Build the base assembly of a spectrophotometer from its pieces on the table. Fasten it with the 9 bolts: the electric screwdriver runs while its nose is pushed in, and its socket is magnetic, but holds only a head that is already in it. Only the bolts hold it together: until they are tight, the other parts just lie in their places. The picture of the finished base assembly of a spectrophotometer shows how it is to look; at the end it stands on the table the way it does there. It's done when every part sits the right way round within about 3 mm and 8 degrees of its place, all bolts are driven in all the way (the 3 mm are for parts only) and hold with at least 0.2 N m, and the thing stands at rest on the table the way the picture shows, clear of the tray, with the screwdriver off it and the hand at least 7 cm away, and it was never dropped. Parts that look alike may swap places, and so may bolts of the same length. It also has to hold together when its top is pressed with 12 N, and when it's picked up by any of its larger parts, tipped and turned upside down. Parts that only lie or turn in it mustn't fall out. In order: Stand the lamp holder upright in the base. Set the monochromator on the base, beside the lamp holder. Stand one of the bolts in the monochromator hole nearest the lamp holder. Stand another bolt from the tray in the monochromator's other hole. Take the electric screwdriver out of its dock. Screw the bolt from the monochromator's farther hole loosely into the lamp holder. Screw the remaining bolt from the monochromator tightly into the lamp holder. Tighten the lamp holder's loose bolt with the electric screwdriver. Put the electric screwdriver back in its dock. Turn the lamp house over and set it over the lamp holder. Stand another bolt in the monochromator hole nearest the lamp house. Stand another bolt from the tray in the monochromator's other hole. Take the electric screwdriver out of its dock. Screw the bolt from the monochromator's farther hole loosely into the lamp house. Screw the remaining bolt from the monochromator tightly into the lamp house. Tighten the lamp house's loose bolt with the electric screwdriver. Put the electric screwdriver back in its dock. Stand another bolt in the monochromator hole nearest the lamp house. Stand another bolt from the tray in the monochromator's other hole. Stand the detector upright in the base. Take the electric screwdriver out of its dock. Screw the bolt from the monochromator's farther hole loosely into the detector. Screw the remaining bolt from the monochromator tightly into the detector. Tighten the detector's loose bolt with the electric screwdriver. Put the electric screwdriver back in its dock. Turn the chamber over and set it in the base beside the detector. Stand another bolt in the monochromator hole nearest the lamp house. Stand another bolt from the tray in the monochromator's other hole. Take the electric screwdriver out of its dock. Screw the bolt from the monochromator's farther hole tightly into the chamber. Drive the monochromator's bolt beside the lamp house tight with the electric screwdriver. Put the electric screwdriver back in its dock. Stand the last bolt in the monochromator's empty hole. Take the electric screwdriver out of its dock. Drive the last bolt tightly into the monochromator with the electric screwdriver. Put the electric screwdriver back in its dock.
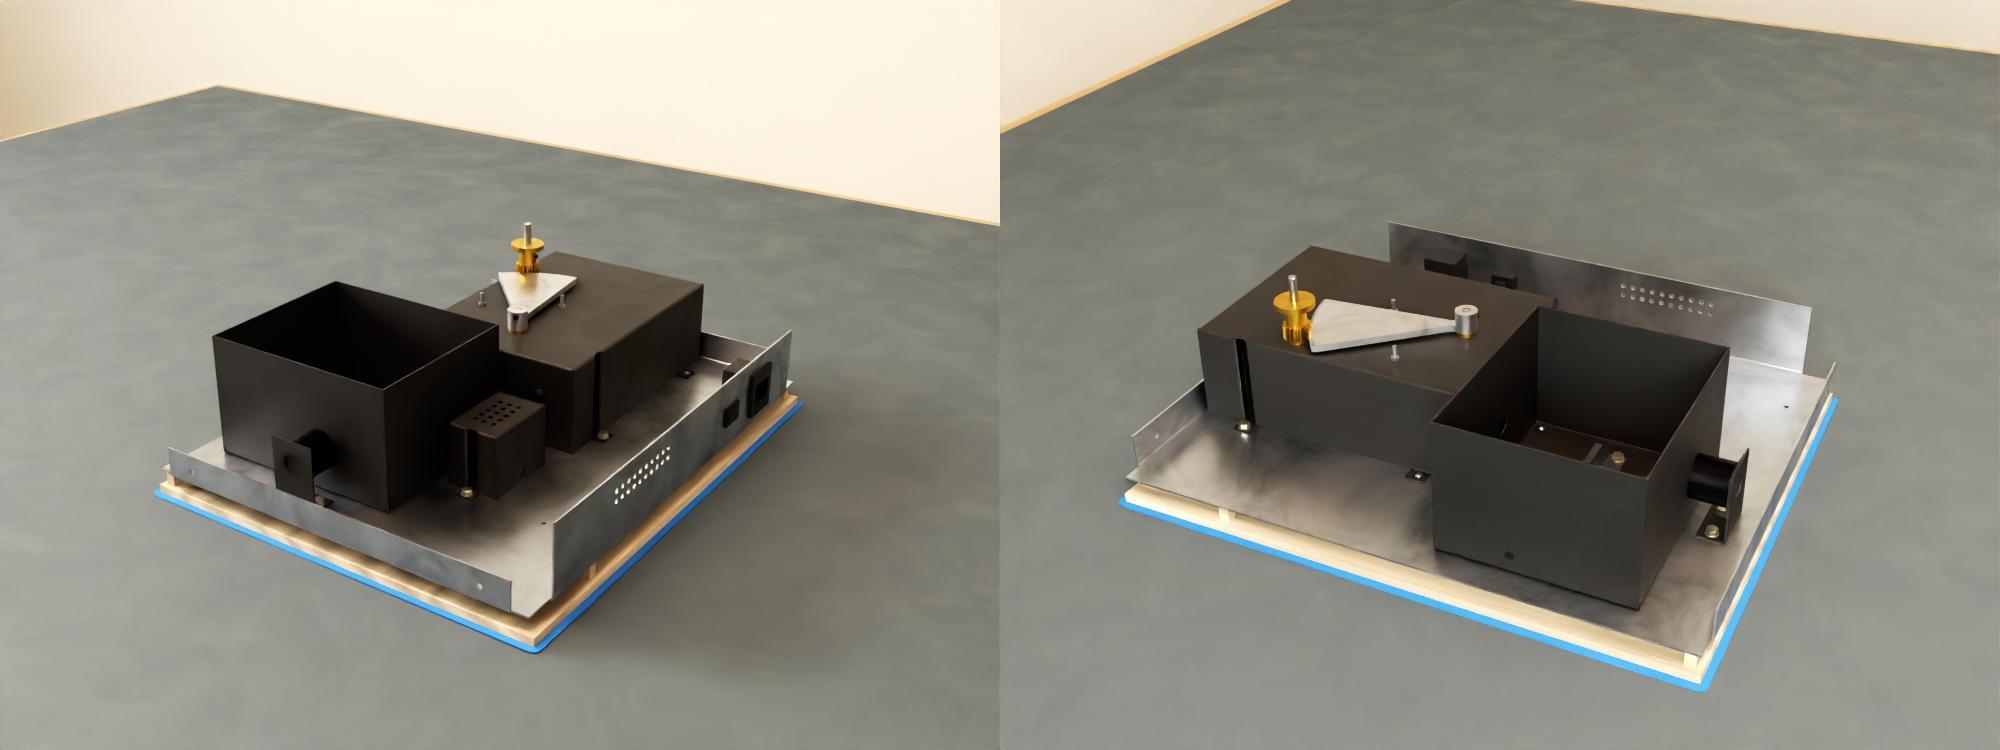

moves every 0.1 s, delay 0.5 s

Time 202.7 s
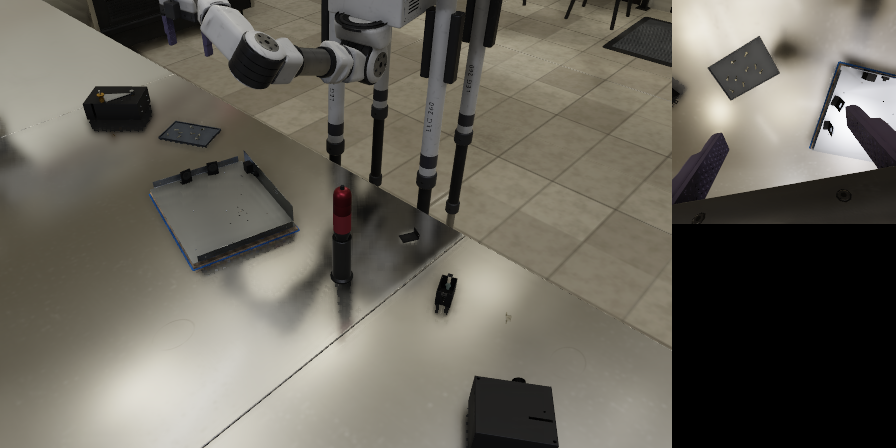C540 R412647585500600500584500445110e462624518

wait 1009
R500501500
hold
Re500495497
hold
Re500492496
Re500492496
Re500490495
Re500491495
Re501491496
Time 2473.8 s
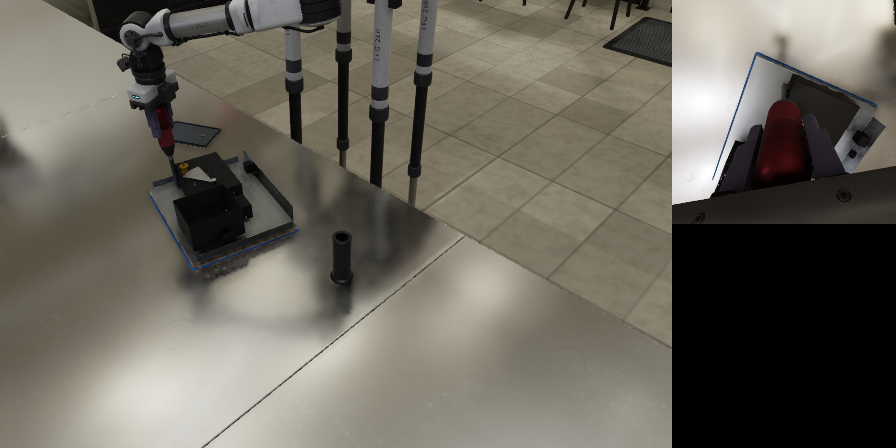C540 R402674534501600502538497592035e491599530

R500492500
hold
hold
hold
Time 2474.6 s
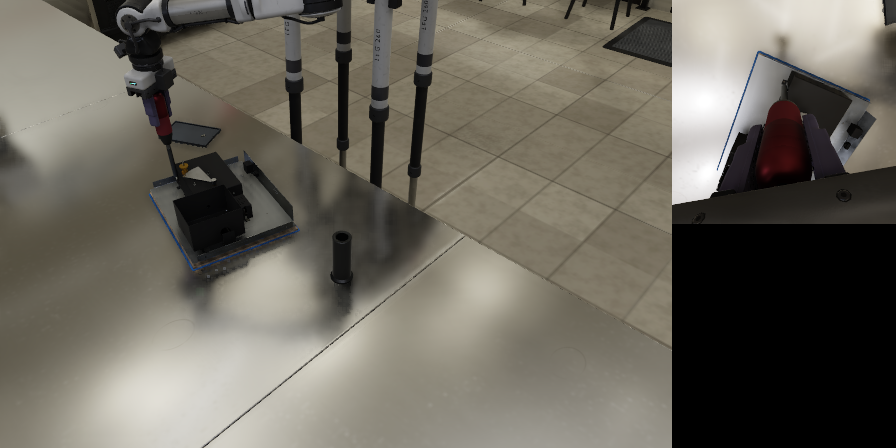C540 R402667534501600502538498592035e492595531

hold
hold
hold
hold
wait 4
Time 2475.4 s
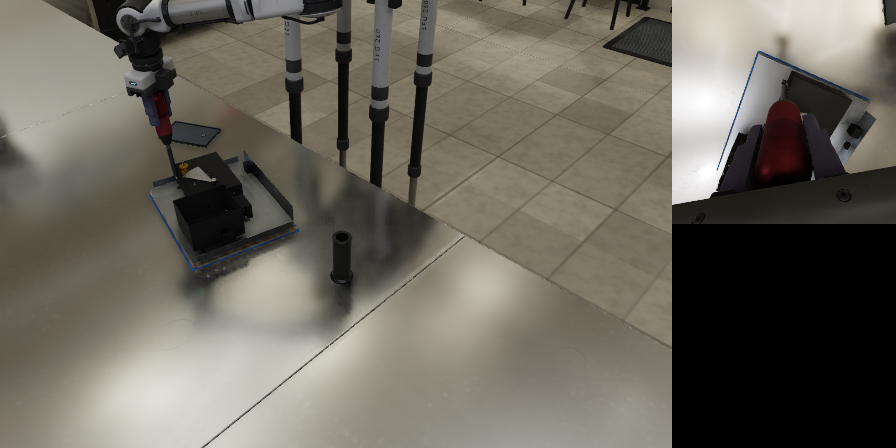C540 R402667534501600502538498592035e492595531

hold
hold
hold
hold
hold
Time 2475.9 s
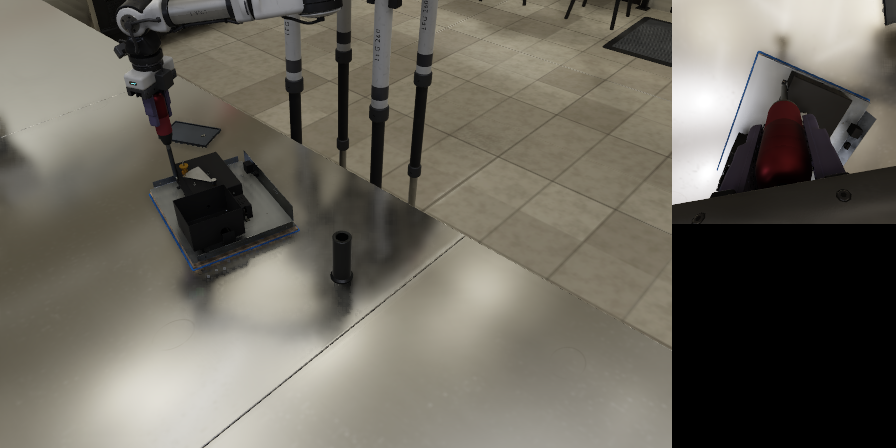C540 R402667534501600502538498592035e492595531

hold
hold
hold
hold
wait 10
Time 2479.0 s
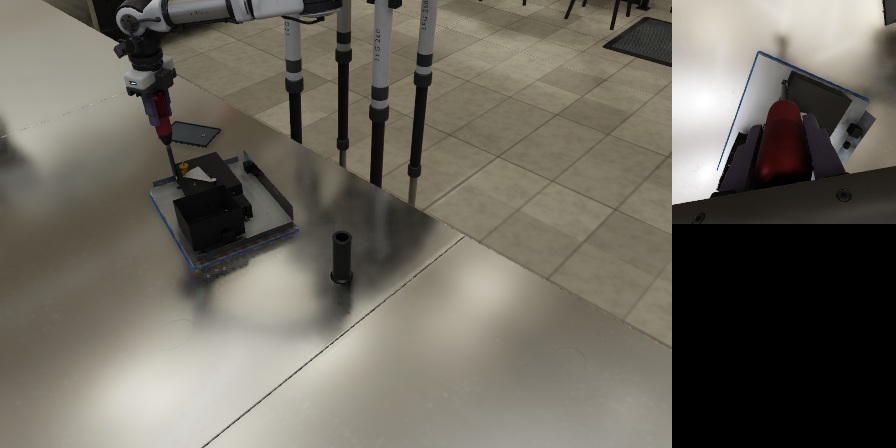C540 R402666534501600502538497592035e491595531

R519472484
R522477481500500500500
R525485478
R528493476499500501500
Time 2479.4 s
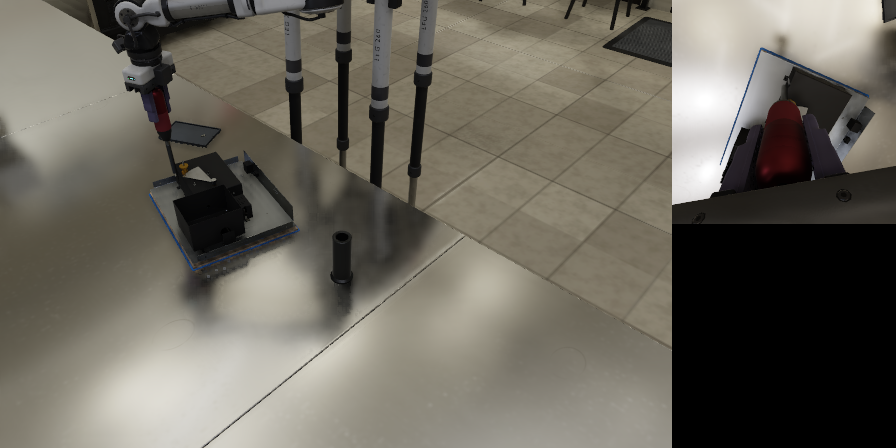C540 R403662532501600502538497592035e492594532

R530498474
R530500474
R530501473
R529501473
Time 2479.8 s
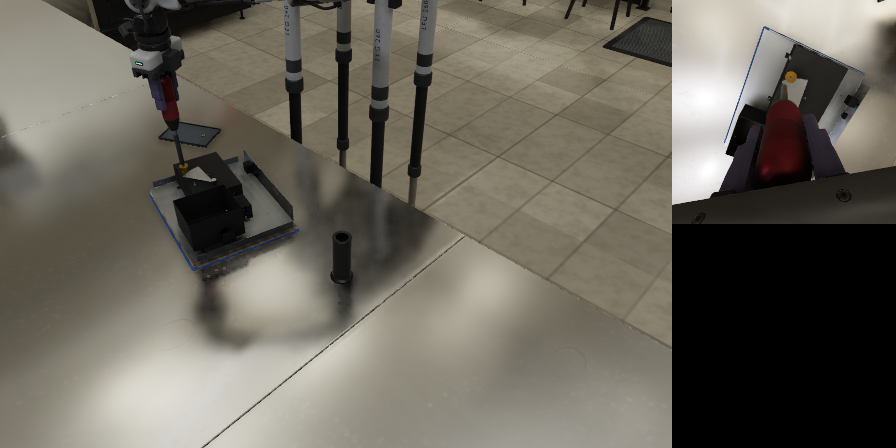C540 R412652524500600502538498592035e500589535

R527503475
R526505477499501501500
R521506482
R515504488
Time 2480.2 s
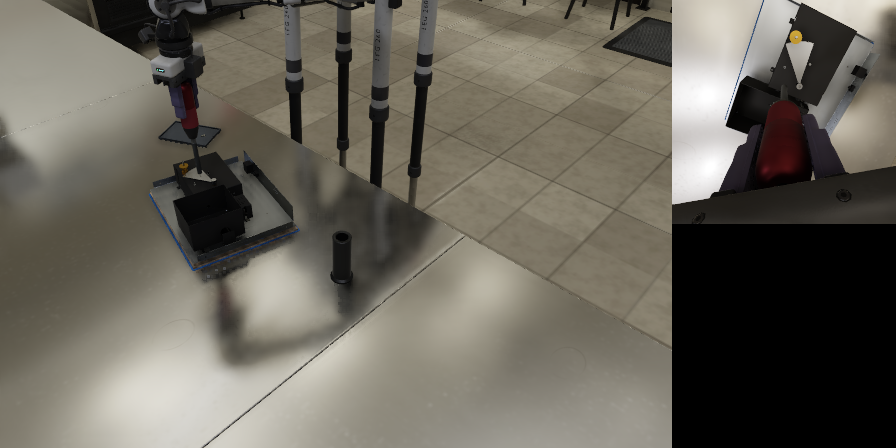C540 R425651513499600501538499592035e511590538

R508501494
R503500498
hold
R500499500
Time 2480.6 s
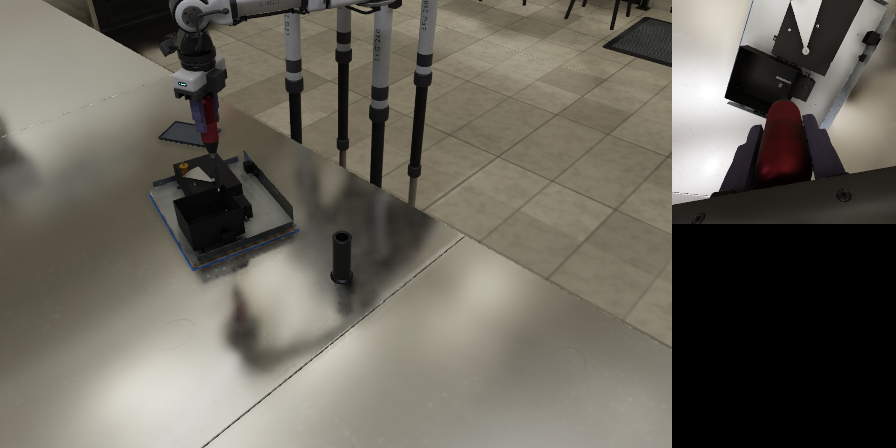C540 R436653504499600501539500592035e519593540

hold
hold
hold
hold
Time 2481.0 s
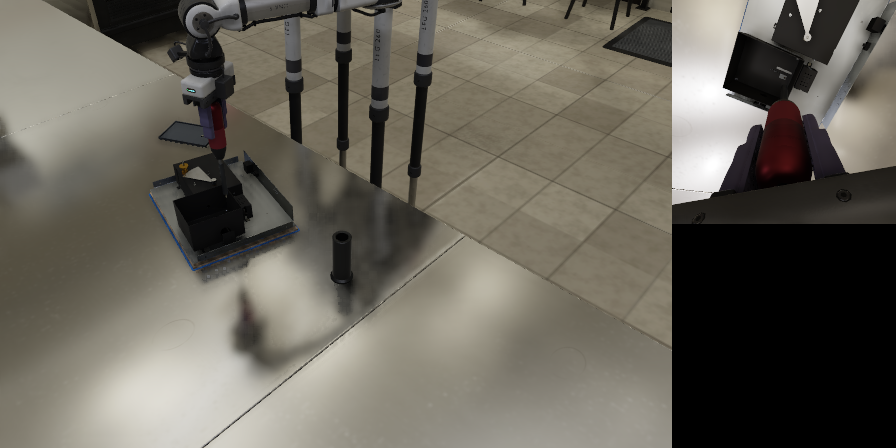C540 R440654500499600500539500592035e522594541

hold
hold
hold
hold
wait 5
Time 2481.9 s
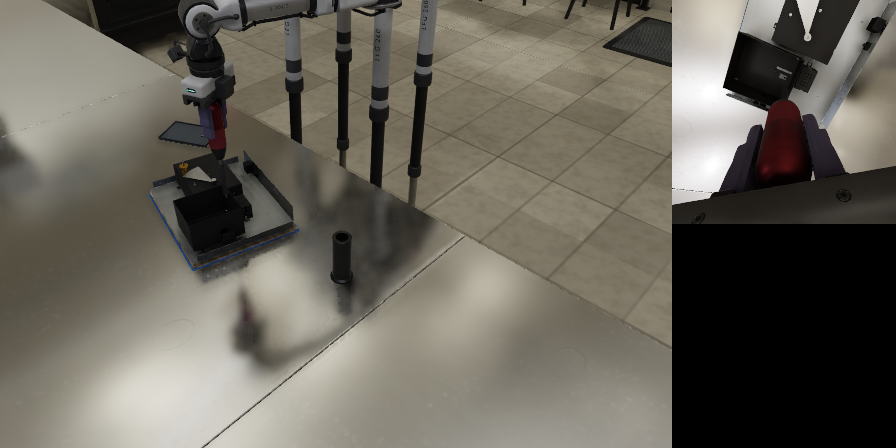C540 R440654500499600500539500592035e522594541

hold
hold
hold
hold
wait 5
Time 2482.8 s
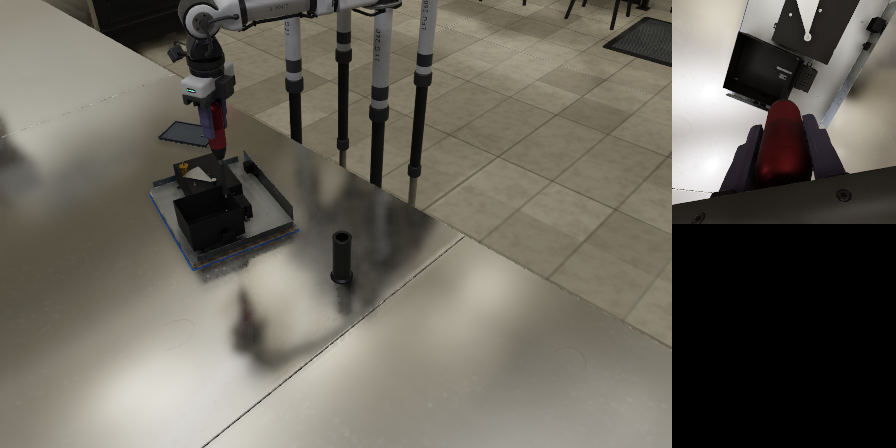C540 R440654500499600500539500592035e522594541

hold
hold
hold
hold
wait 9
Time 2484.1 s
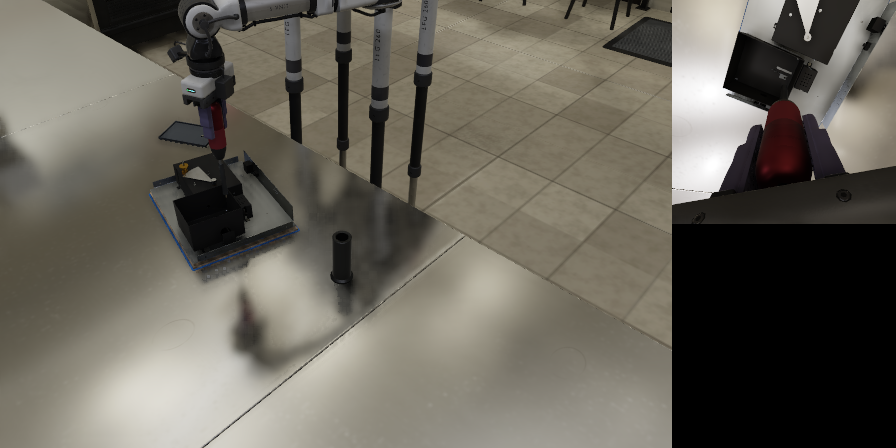C540 R440654500499600500539500592035e522594541

hold
hold
hold
hold
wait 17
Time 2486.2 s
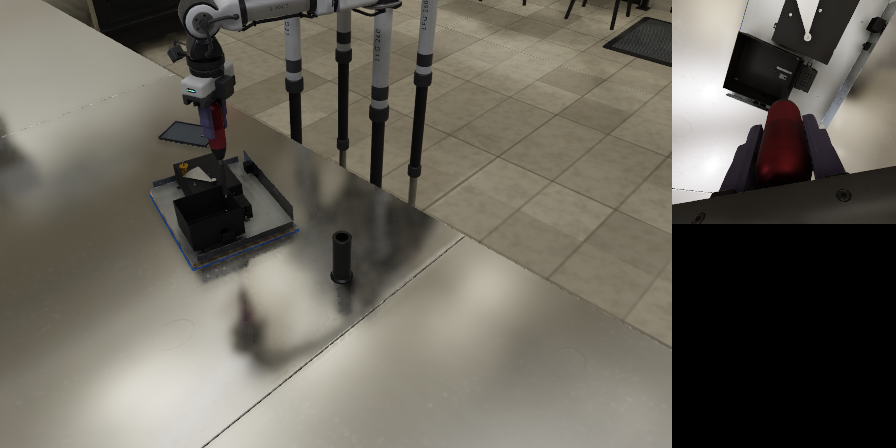C540 R440654500499600500539500592035e522594541

hold
hold
hold
hold
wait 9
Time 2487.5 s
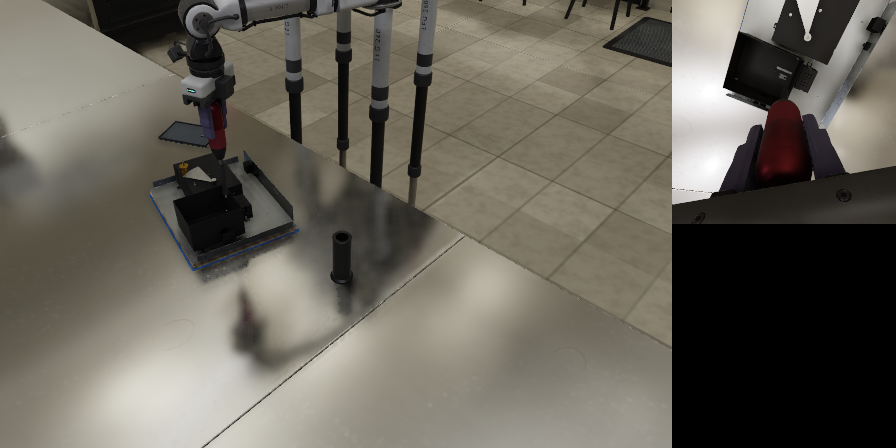C540 R440654500499600500539500592035e522594541

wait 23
R500500500
R500503500
R500507500
R499513501
R499517501
R500519501
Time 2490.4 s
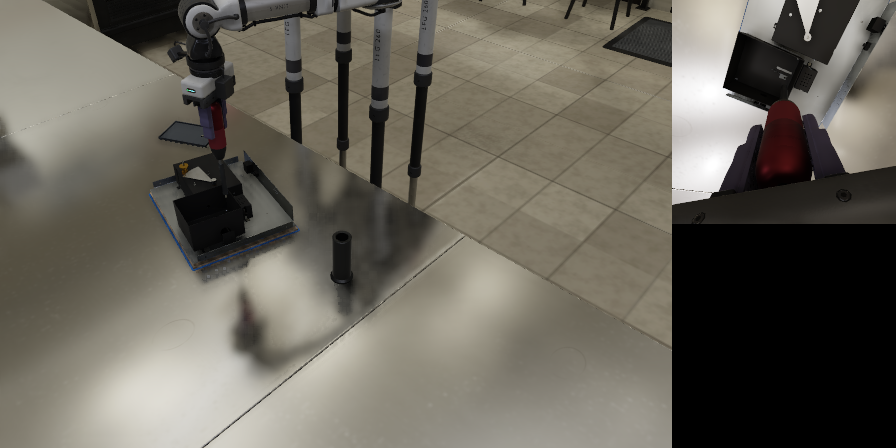C540 R440654500499600500539500592035e522594541

R501517500
R501511500
R501506500
hold
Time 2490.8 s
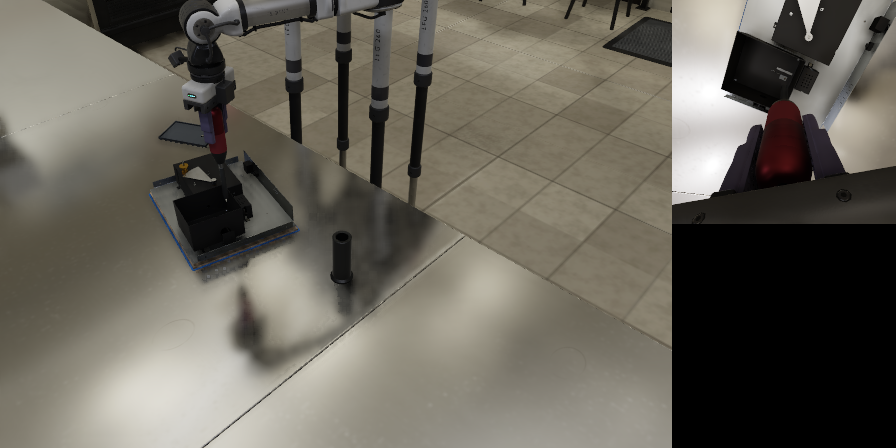C540 R440658500499600500539500592035e522596540

hold
hold
hold
hold
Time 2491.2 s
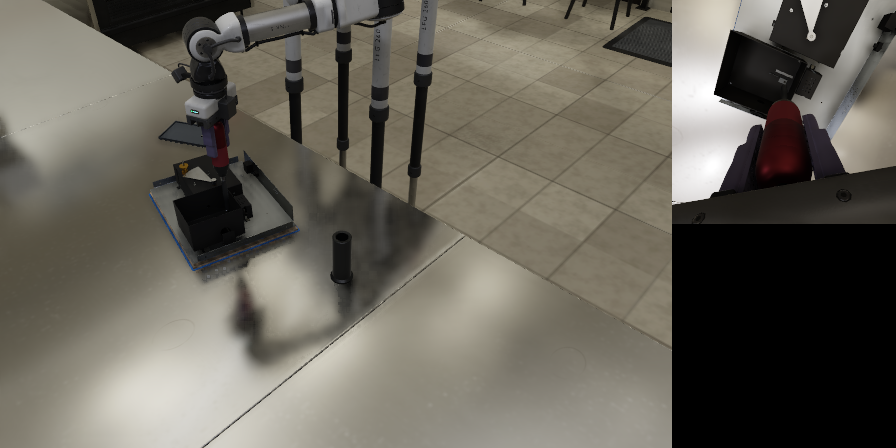C540 R440666500499600500539500592035e522600540

hold
hold
hold
hold
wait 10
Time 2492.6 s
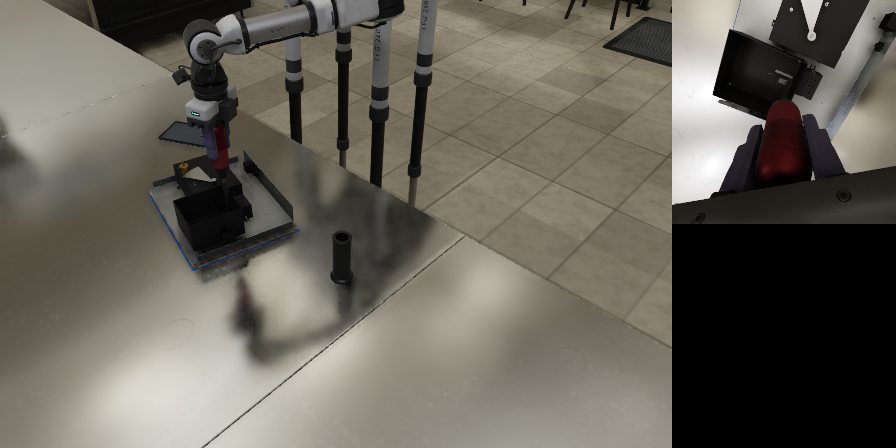C540 R440666500499600500539500592035e522600540

hold
hold
hold
hold
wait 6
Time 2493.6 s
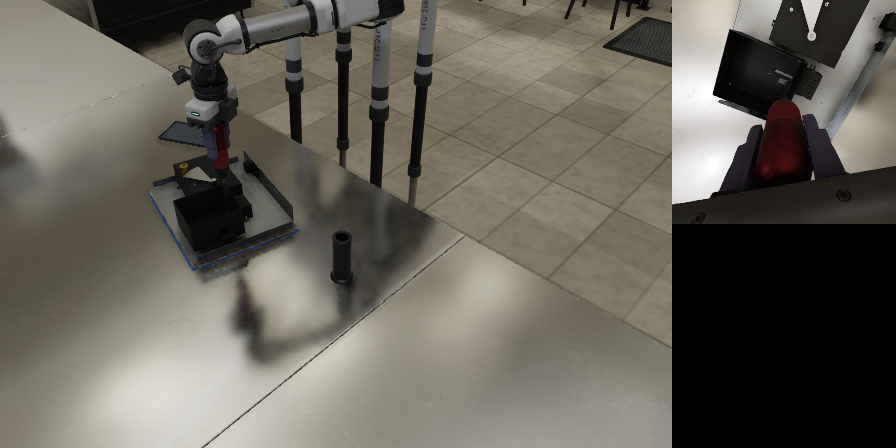C540 R440666500499600500539500592035e522600540

hold
hold
hold
hold
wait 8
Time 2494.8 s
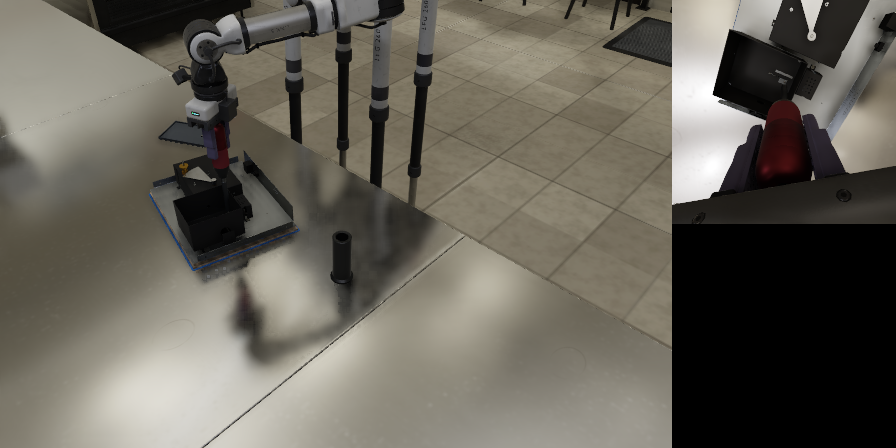C540 R440666500499600500539500592035e522600540

hold
hold
hold
hold
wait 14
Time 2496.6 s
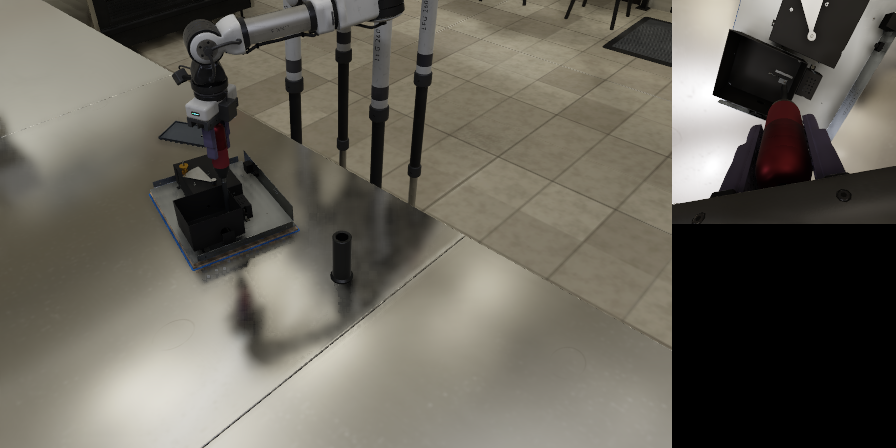C540 R440666500499600500539500592035e522600540

hold
hold
hold
hold
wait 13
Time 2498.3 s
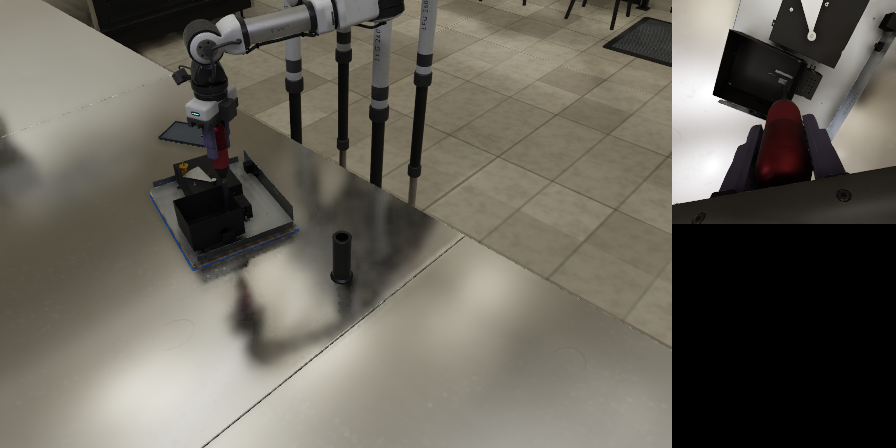C540 R440666500499600500539500592035e522600540

hold
hold
hold
hold
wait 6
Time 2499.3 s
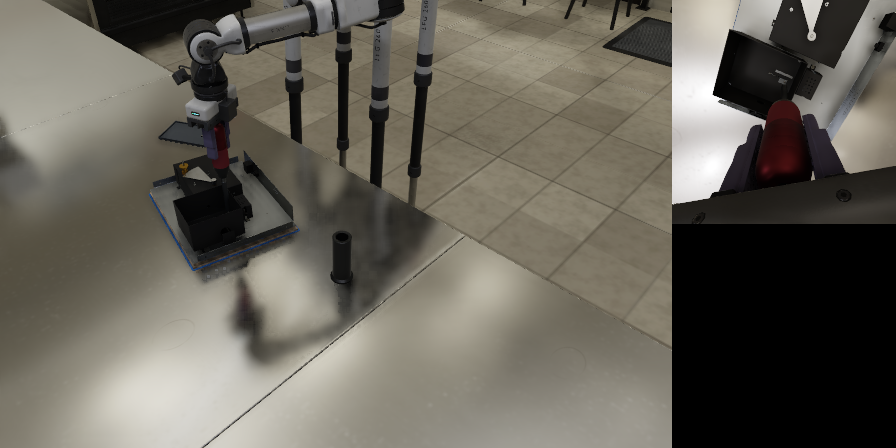C540 R440666500499600500539500592035e522600540

hold
hold
hold
hold
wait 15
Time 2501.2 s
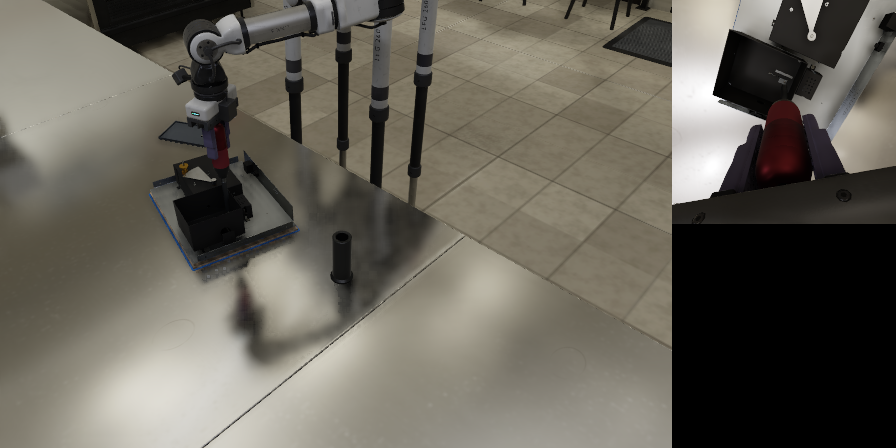C540 R440666500499600500539500592035e522600540

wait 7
R499499500
R497499499
R497499499
hold
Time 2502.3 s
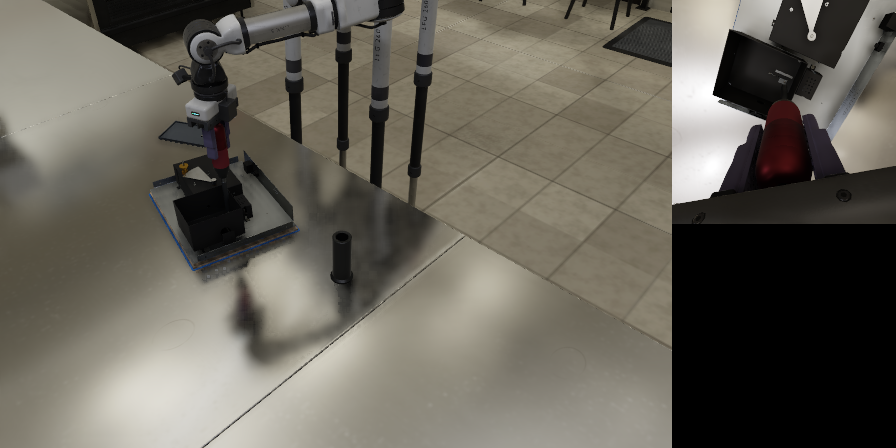C540 R440666500499600500539500592035e522600540

hold
hold
hold
hold
hold
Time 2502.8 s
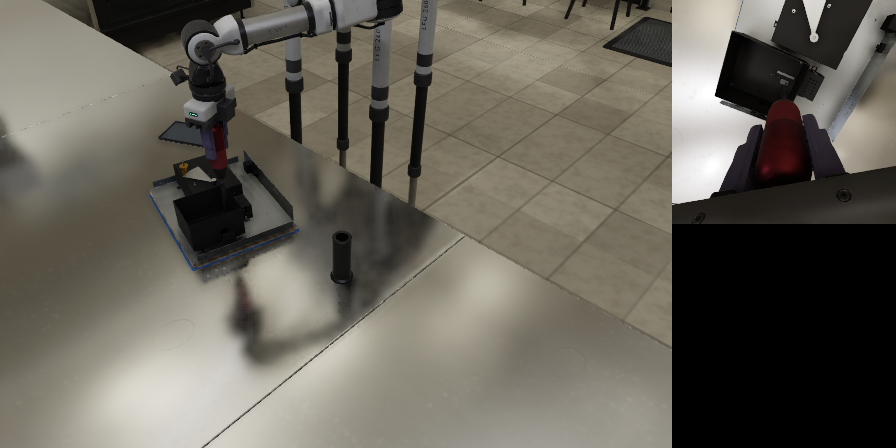C540 R440666500499600500539500592035e521600539

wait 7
R500500500
R500502500
R500505500e499507500
R500508500
R500508500e499511500
R500508500
R500508500
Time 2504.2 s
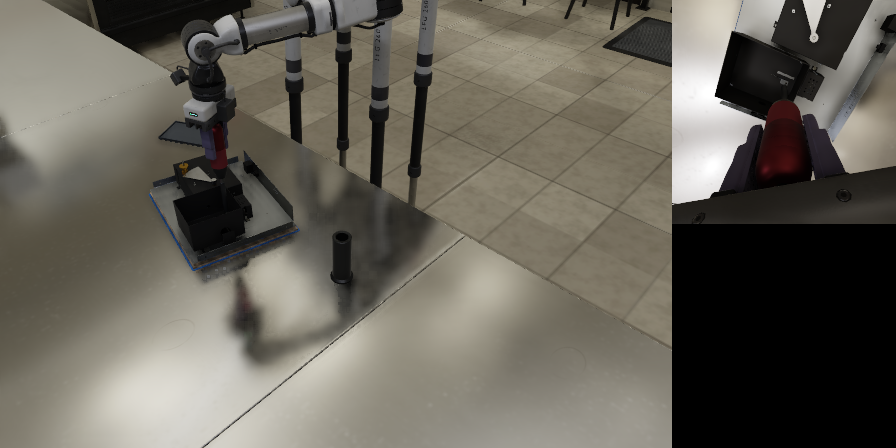C540 R440666500499600500539500592035e521600539

R500506500e499508500
R500506501
hold
R500499500
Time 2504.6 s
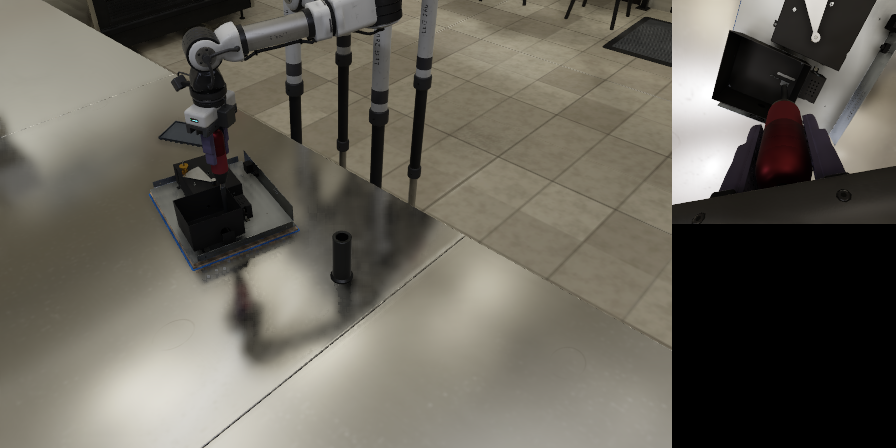C540 R439670500499600500539500592035e521604539

hold
hold
hold
R500500500
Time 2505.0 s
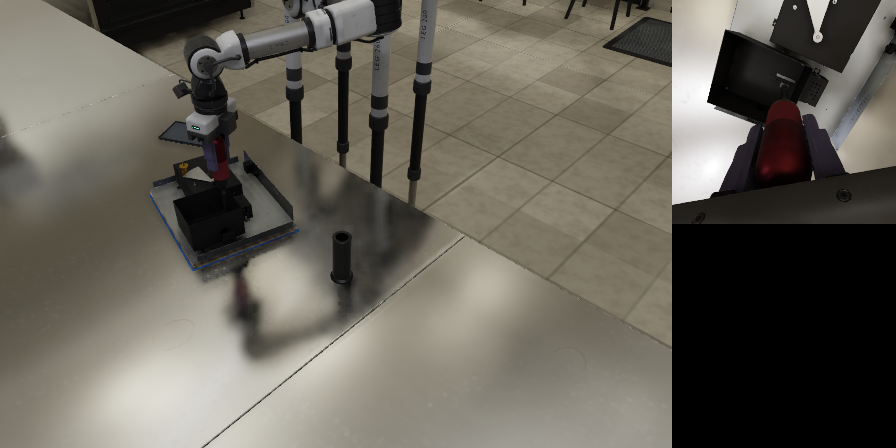C540 R439673500499600500539500592035e521607539

hold
hold
hold
hold
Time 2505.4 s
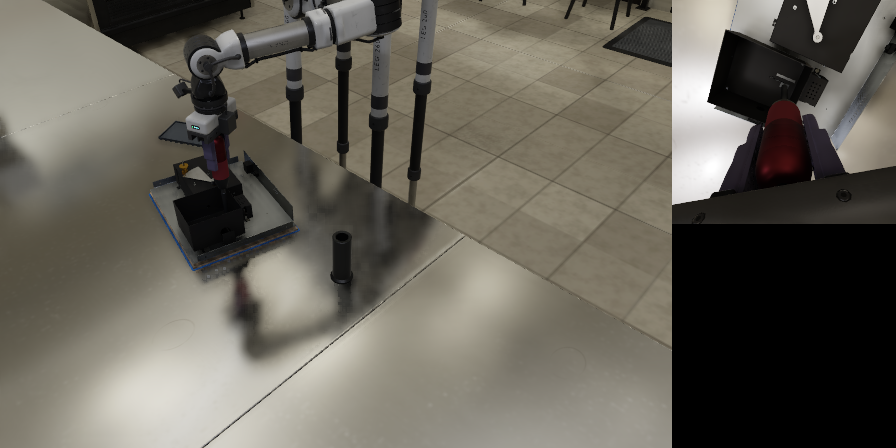C540 R439673500499600500539500592035e521607539

hold
hold
hold
hold
hold
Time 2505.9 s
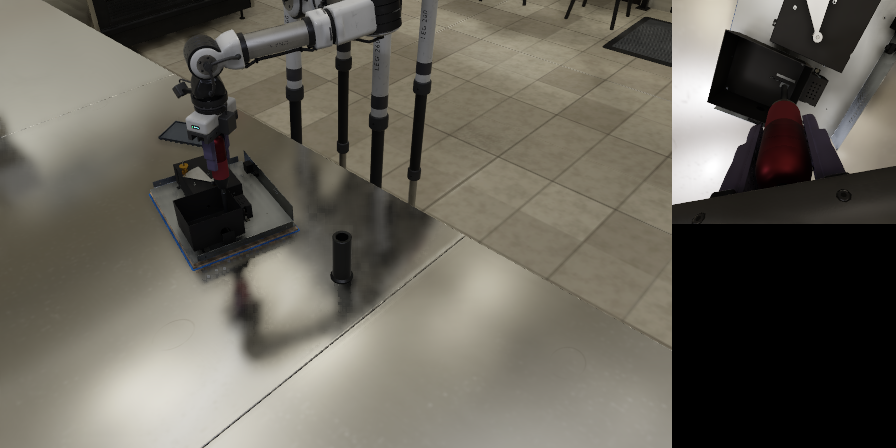C540 R439673500499600500539500592035e521607539

hold
hold
hold
hold
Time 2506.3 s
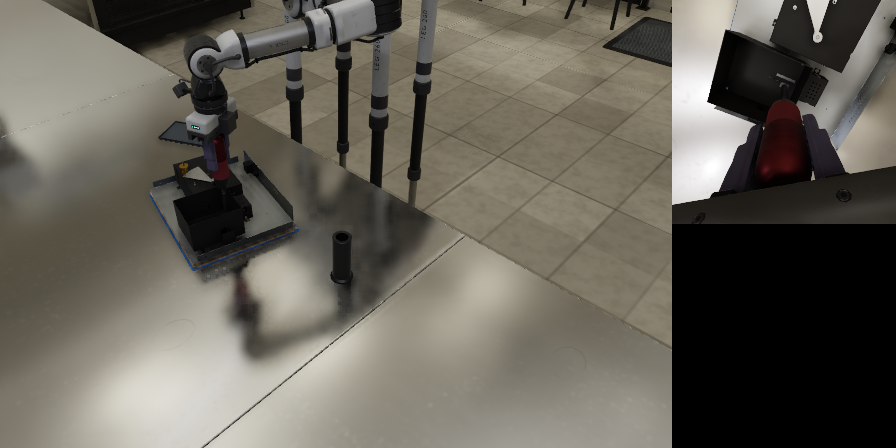C540 R439673500499600500539500592035e521607539

hold
hold
hold
hold
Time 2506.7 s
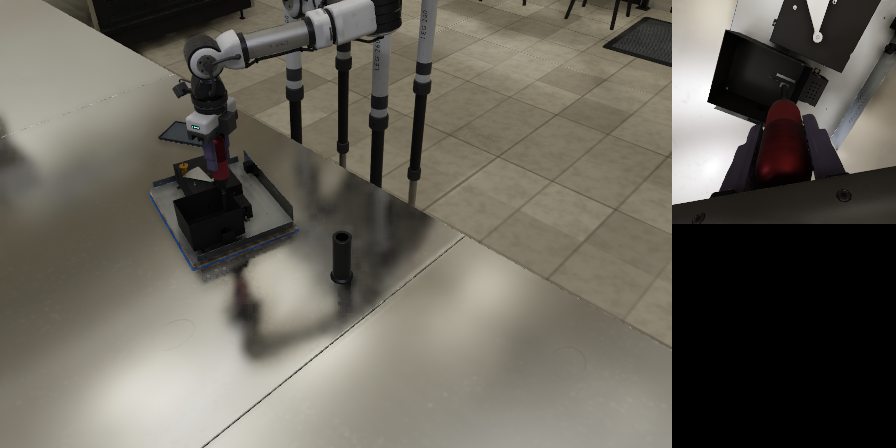C540 R439673500499600500539500592035e521607539

hold
hold
hold
hold
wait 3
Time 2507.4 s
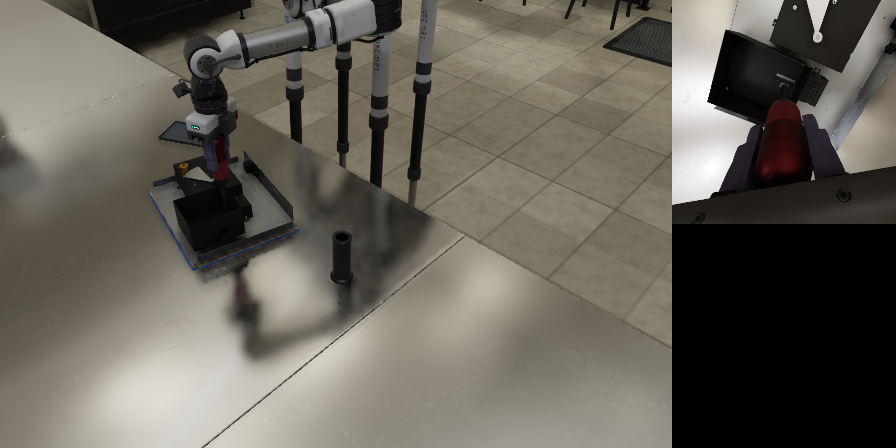C540 R439673500499600500539500592035e521607539

hold
hold
hold
R500498500
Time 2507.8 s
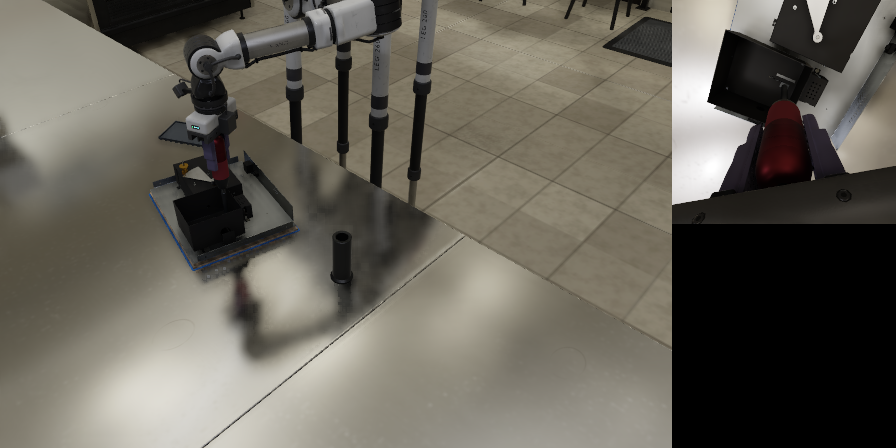C540 R439673500499600500539500592035e521607539

R500497500
R500497500
R500497500
hold
hold
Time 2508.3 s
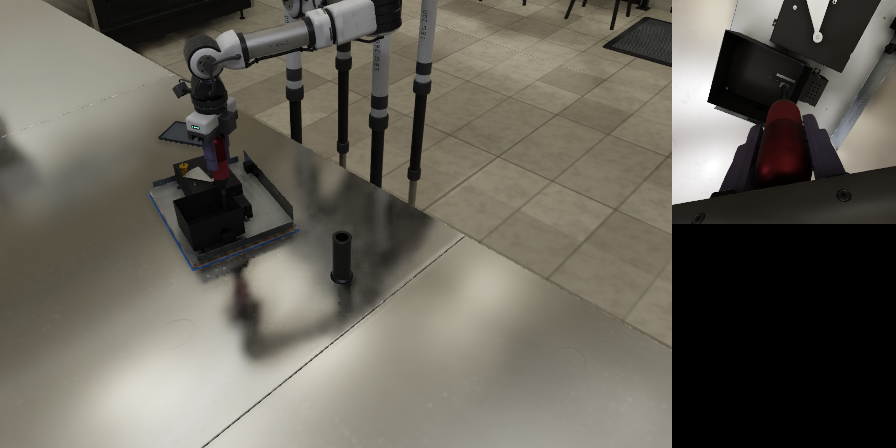C540 R439673500499600500539500592035e521607539

hold
hold
hold
hold
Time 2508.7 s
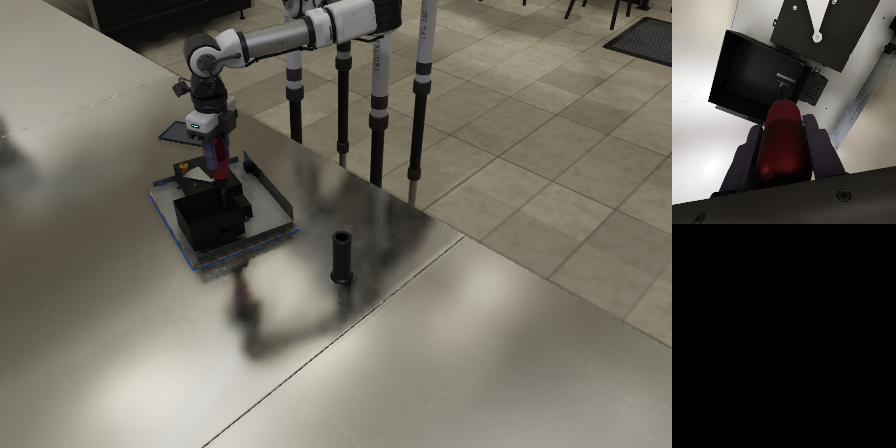C540 R439673500499600500539500592035e521607539

hold
hold
hold
hold
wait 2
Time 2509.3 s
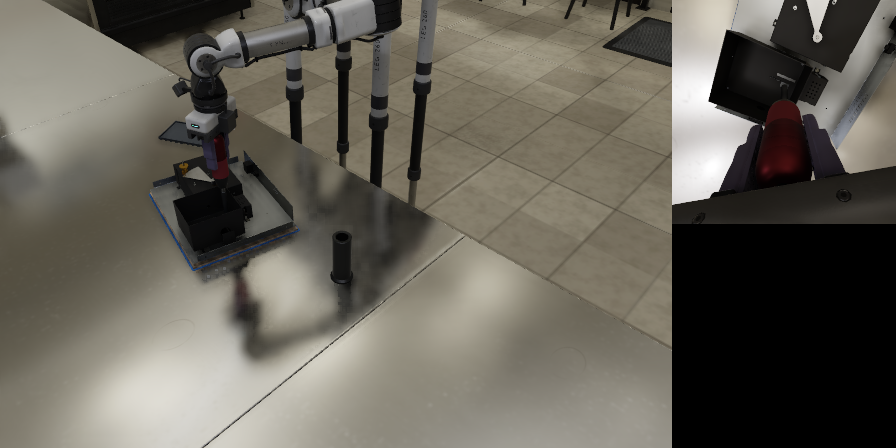C540 R439673500499600500539500592035e521607539

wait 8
R501499501
R503499502500500499500
hold
hold
hold
hold
hold
hold
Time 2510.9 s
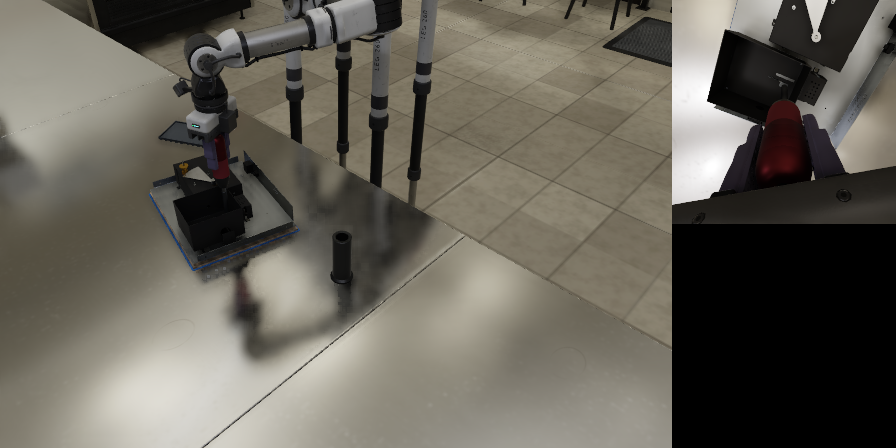C540 R440673500499600500539500592035e522607539

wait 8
R500500501
R500503501
R500505500
R500505500e500508500
R500503500
R500498500
hold
hold
